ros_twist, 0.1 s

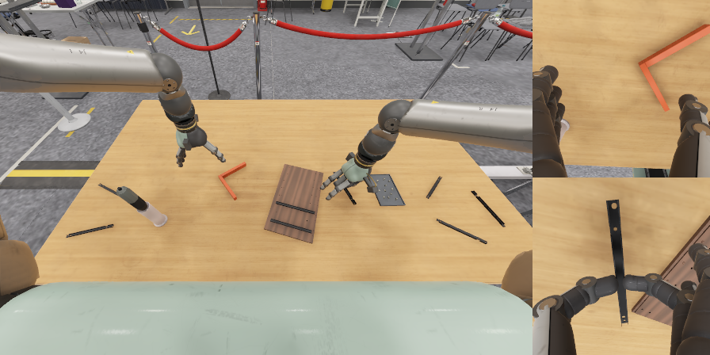R 483 -295 57, -2 5 -100, -29 96 5, 4, tips 0 -12 129, 23 77 145, 0 9 131, -23 78 145. L 558 235 133, 0 0 -100, 0 -100 0, 126, tips 0 76 145, 23 -74 147, 0 -74 147, -23 -74 147. Base. Head 0 55. Camera 127 -1 633, 57 0 -82, 0 -100 0

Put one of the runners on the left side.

right_twist: {linear: {x: 0.078, y: 0.087, z: 0.026}, angular: {x: 0.00, y: 0.00, z: 0.69}}
right_gripper: {position: 0.000}
right_thumb: {thumb_x: 0.000, thumb_y: 0.000, thumb_z: 0.000}
right_index: {index_x: 0.000, index_y: 0.000, index_z: 0.000}
right_middle: {middle_x: 0.000, middle_y: 0.000, middle_z: 0.000}
right_ring: {ring_x: 0.000, ring_y: 0.000, ring_z: 0.000}
left_twist: {linear: {x: 0.000, y: 0.000, z: 0.000}, angular: {x: 0.00, y: 0.00, z: 0.00}}
left_gripper: {position: 0.126}
left_thumb: {thumb_x: 0.000, thumb_y: 0.000, thumb_z: 0.000}
left_index: {index_x: 0.000, index_y: 0.000, index_z: 0.000}
left_middle: {middle_x: 0.000, middle_y: 0.000, middle_z: 0.000}
left_ring: {ring_x: 0.000, ring_y: 0.000, ring_z: 0.000}
cmd_vel: {linear: {x: 0.000, y: 0.000}, angular: {z: 0.00}}
head: {pan: 0.00, tilt: 0.00}
